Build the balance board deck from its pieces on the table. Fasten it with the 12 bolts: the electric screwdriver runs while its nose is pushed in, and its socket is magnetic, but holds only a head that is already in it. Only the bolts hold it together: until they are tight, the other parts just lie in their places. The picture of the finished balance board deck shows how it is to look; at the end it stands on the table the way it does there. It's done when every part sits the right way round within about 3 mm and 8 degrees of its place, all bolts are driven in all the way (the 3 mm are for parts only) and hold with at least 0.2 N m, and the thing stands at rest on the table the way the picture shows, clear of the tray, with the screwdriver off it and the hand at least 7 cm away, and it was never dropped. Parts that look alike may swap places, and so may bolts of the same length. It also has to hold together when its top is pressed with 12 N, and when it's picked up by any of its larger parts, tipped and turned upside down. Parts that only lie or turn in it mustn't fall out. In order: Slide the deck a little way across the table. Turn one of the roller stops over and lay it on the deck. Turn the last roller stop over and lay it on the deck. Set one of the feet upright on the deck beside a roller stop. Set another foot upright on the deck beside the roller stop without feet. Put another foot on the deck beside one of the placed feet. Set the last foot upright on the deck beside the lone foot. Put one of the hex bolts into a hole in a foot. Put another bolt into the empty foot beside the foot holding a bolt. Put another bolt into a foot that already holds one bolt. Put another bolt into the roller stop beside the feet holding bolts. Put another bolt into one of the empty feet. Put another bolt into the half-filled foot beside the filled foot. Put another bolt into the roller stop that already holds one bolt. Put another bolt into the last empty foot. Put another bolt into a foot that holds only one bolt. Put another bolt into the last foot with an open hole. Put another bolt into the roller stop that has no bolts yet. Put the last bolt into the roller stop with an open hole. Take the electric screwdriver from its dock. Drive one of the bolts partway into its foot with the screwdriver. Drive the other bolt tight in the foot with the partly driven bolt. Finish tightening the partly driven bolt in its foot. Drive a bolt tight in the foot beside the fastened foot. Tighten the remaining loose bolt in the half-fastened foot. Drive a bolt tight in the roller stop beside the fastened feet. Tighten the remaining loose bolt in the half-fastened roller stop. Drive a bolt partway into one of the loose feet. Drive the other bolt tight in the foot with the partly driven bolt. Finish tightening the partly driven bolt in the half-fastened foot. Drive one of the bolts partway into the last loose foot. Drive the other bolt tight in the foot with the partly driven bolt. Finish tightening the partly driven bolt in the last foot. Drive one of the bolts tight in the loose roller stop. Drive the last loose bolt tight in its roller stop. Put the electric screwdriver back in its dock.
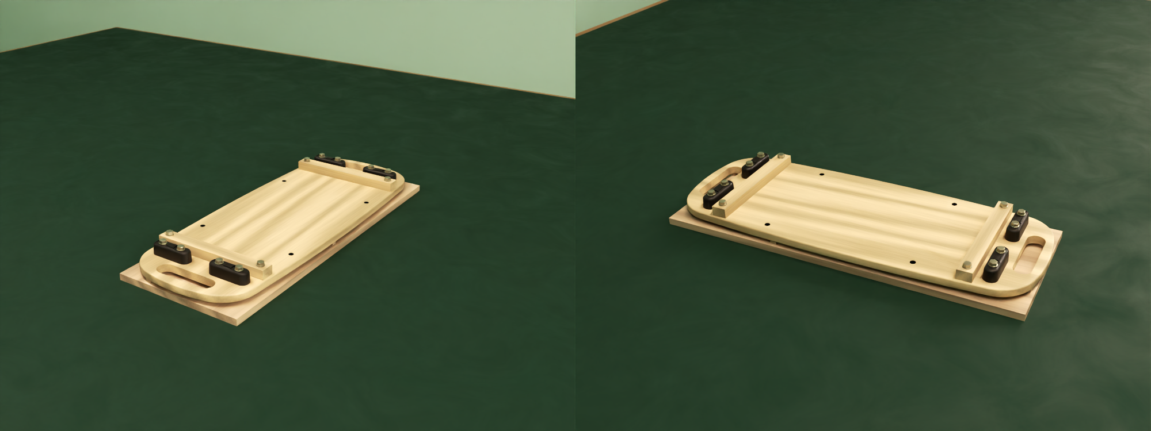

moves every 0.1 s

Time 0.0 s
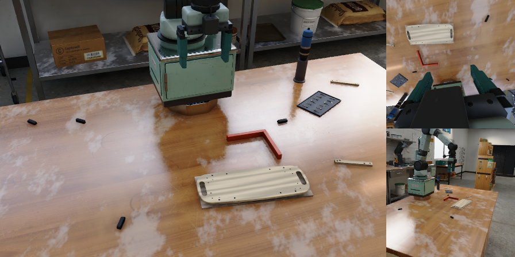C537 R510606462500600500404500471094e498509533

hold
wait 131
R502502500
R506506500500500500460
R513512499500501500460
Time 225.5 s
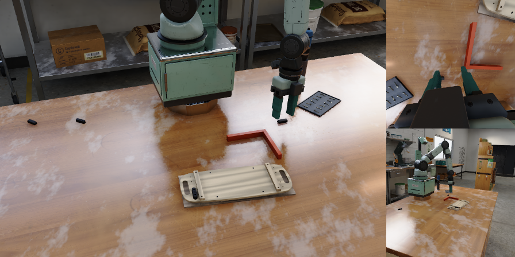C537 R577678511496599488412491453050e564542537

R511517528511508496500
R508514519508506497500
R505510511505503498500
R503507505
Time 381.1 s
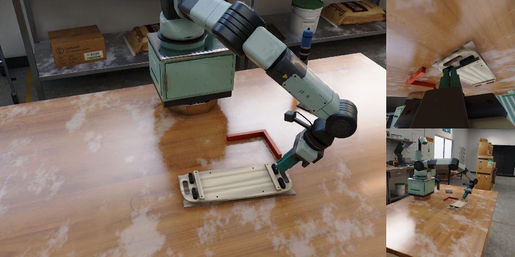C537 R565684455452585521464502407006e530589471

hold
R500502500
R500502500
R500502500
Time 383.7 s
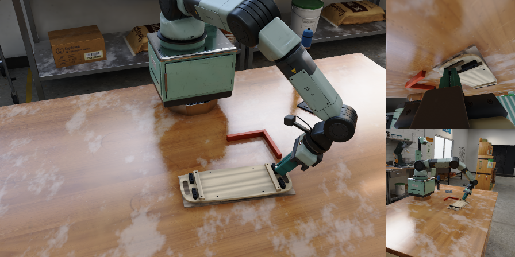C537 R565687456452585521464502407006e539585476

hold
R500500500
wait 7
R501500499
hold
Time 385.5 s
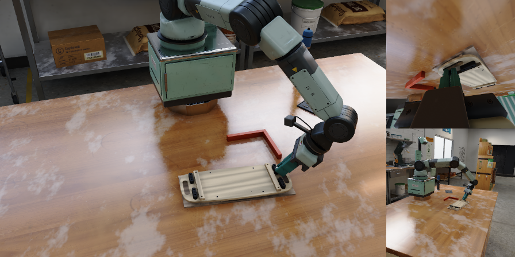C537 R565687455452585521464502407006e540584477

R500501501
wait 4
R499501499
R499501498
R498501498
R499501499
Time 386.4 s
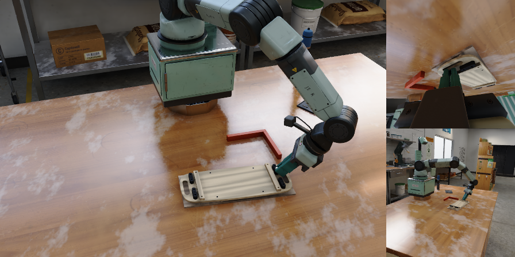C537 R565687455452585521464502407006e540584477

hold
hold
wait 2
R500502501
R500502502
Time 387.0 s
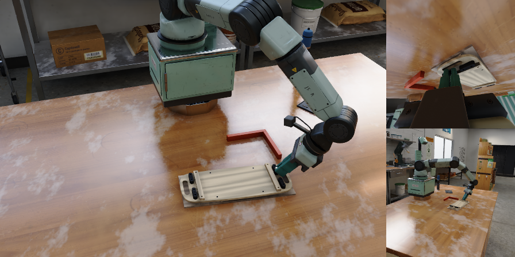C537 R565687455452585521464502407006e540584477

hold
hold
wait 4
R501501501
hold
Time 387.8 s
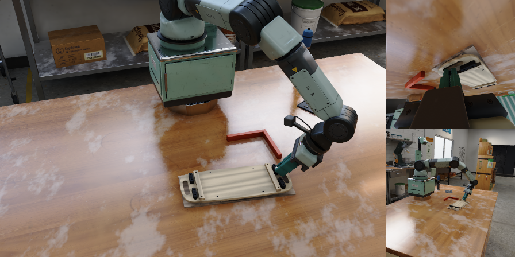C537 R565687455452585521464502407006e540584477

R501501500
hold
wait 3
R501501499
R501501498
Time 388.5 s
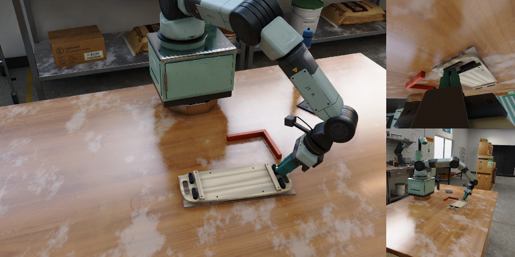C537 R565687455452585521464502407006e541584477

hold
hold
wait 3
R498501499
R497501499
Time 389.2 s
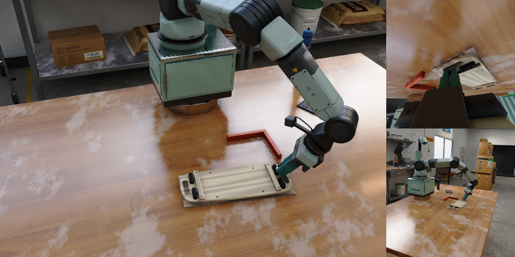C537 R565687455452585521464502407006e541585477

hold
hold
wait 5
R499500500500500500511
hold
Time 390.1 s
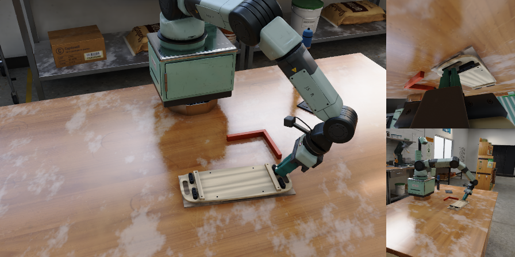C537 R565687455452585521464502407006e540584477

hold
hold
hold
hold
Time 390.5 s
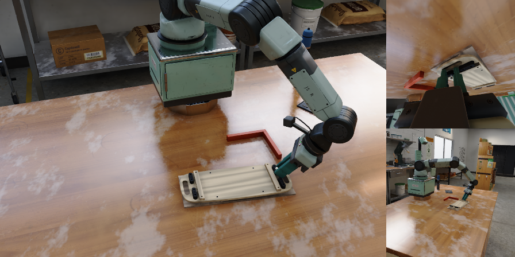C537 R564688455452585521464502407017e540584477

hold
hold
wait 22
R500498501
R500496501
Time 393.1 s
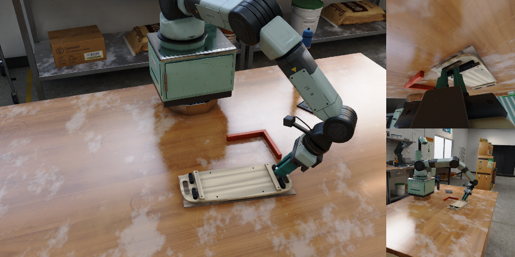C537 R564687455452585521464502407017e540584477

R500494500499500500500
R500494500499500500497
R500494500499500500507
R500495500499500500500
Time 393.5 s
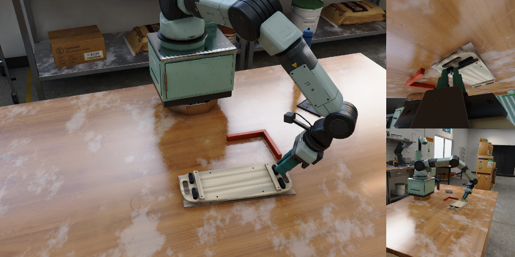C537 R564685455452586520464501407015e540582477

hold
R501499500499500500500
R500501500
hold
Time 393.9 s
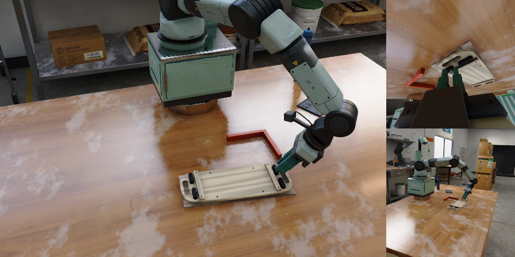C537 R564684455452586519464500407014e540580477

hold
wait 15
R501502500501500500500
R501505499502500499500
R501507499503499499500
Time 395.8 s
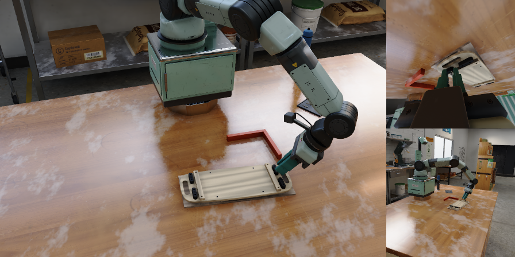C537 R565685455453586520464501407014e540582477

R500506500503499498500
R500504501
hold
hold
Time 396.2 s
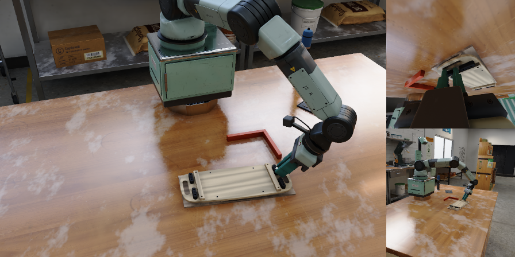C537 R565687455454586522464504407014e539584476

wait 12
R500500500500500500495
hold
hold
R500500500500500500497
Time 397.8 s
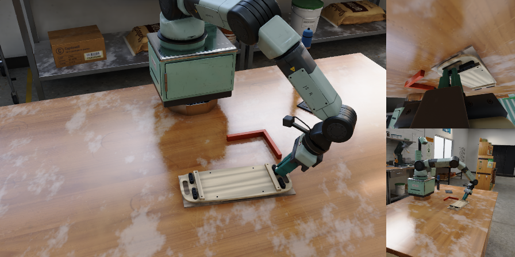C537 R565687455454586522464504407007e539584476

hold
R500500500500500500497
hold
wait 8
R500499500
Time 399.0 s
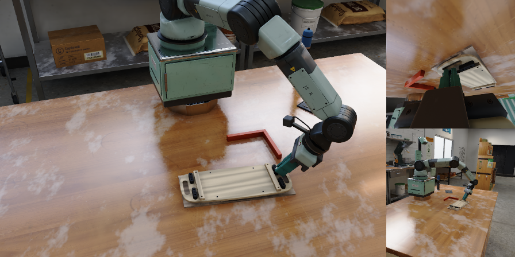C537 R565687455454586522464504407006e539584476

hold
hold
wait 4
R500500500499500501500
R500500501498500501500
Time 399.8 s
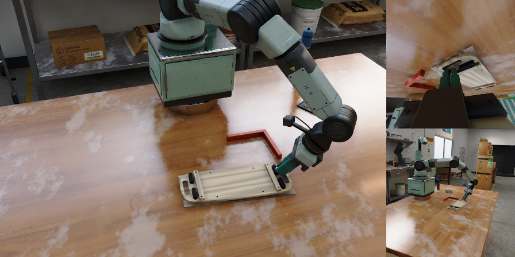C537 R565687455454586521464504407006e539583476

R500499503498501502500
R500499503497501502500
hold
hold
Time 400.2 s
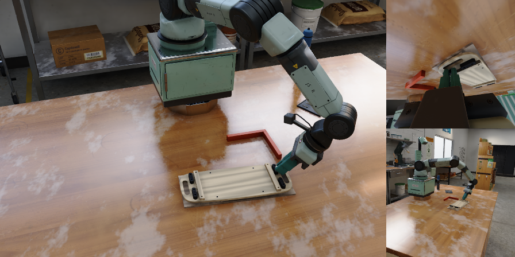C537 R565686456452586519464500407006e541582477

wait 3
R500501500
hold
R500502500
R500502500
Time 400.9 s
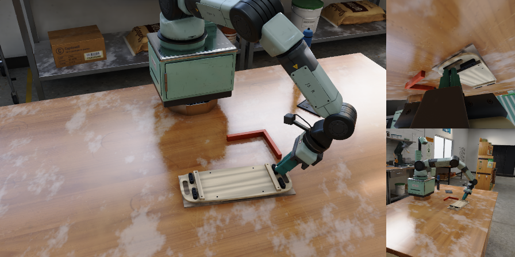C537 R565687456452586519464500407006e541582477

R500502501
R500502500
hold
R500502500
hold
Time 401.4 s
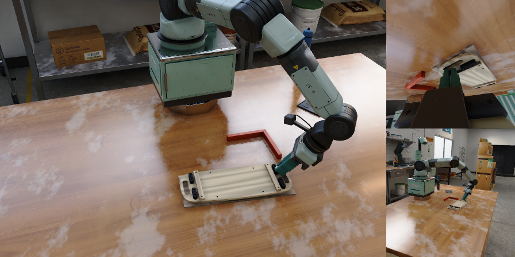C537 R565687455451585519464500407006e541583477

hold
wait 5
Re510495507
R499502501
R498503501
